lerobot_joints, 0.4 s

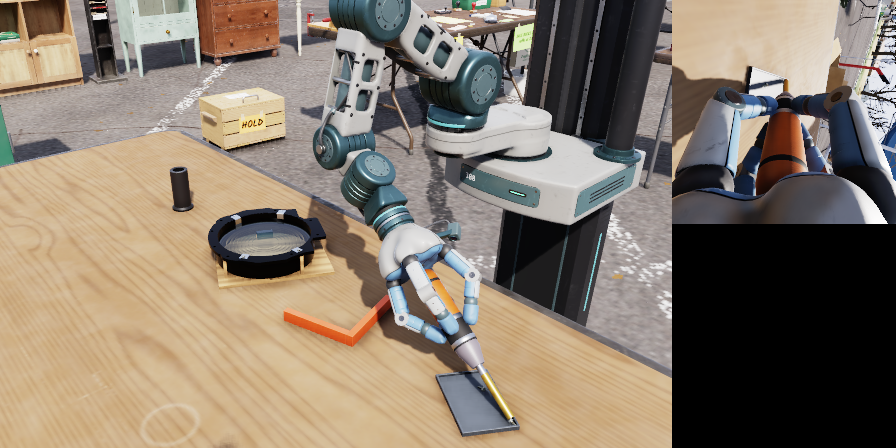R joints 9 -6 50 127 -57 -4 -40, 541 237 843, 15 83 -54, 75 27 61, 27, tips 0 -23 156, 25 0 156, 0 23 157, -23 0 157. Torso joints 581. Base. Camera 1129 654 1354, -59 -67 -45, -75 66 0
{"j1.pos": 9.1, "j2.pos": -5.9, "j3.pos": 49.6, "j4.pos": 127.0, "j5.pos": -56.6, "j6.pos": -4.4, "j7.pos": -39.9, "grip.pos": 17, "thumb_x.pos": 0.0, "thumb_y.pos": -23.5, "thumb_z.pos": 156.3, "index_x.pos": 24.8, "index_y.pos": 0.0, "index_z.pos": 155.9, "middle_x.pos": 0.0, "middle_y.pos": 22.9, "middle_z.pos": 156.7, "ring_x.pos": -22.6, "ring_y.pos": 0.0, "ring_z.pos": 156.8, "t1.pos": 581.4, "forward.pos": 0.0, "left.pos": 0.0, "turn_left.pos": 0.0}

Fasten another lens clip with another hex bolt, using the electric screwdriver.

{"j1.pos": 8.9, "j2.pos": -6.0, "j3.pos": 48.8, "j4.pos": 127.3, "j5.pos": -56.5, "j6.pos": -4.2, "j7.pos": -39.2, "grip.pos": 8, "thumb_x.pos": -1.0, "thumb_y.pos": 2.5, "thumb_z.pos": 141.3, "index_x.pos": -15.9, "index_y.pos": -3.0, "index_z.pos": 127.2, "middle_x.pos": -5.0, "middle_y.pos": -18.9, "middle_z.pos": 126.0, "ring_x.pos": 20.4, "ring_y.pos": -3.0, "ring_z.pos": 123.8, "t1.pos": 581.4, "forward.pos": 0.0, "left.pos": 0.0, "turn_left.pos": 0.0}
